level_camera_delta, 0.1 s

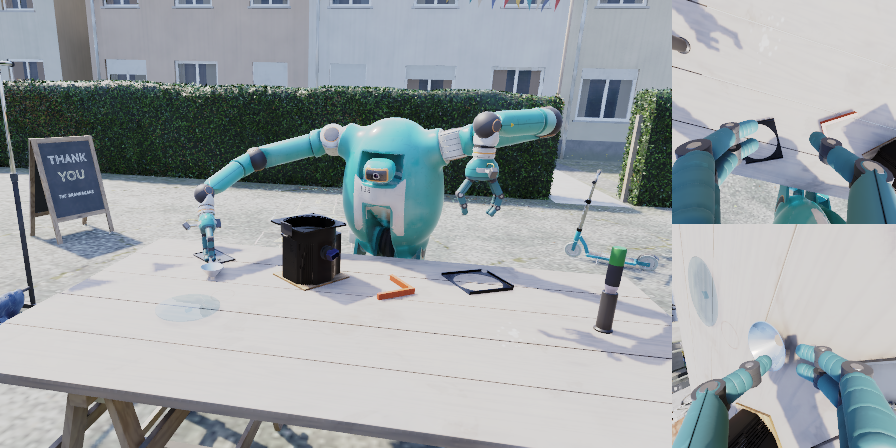R -414 532 1516, 21 79 -57, -28 61 74, 26, tips 0 -22 145, 12 21 147, -12 21 147. L 409 292 1282, 0 100 0, -100 0 -5, 55, tips 0 37 146, 12 -36 146, -12 -36 147. Base. Camera 587, 1 26 97, 100 -3 0

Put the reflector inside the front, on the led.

R500505498500500500501t500500500i500501499m500501500 L500500500500500500501t500500500i500500500m500500500 B500500500
